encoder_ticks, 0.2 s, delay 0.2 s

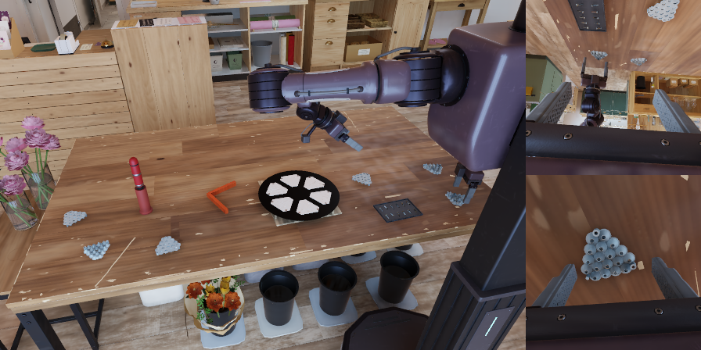R joints 30 58 -74 100 -55 -33 42, 324 -264 803, 0 1 -100, -96 28 0, 92. L joints 71 77 -94 112 -41 30 37, 401 177 1042, 0 -77 -64, 100 0 0, 100. Torso joints 871. Base. Camera -579 678 1644, 80 -16 -58, -20 -98 -1
2390,2713,1209,3185,1426,1676,2531,92,2853,2926,974,3320,1579,2385,2469,100,871,0,0,2048

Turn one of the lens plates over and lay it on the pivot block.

2343,2718,1254,3182,1433,1667,2756,92,2853,2926,974,3320,1579,2385,2469,100,871,0,0,2048
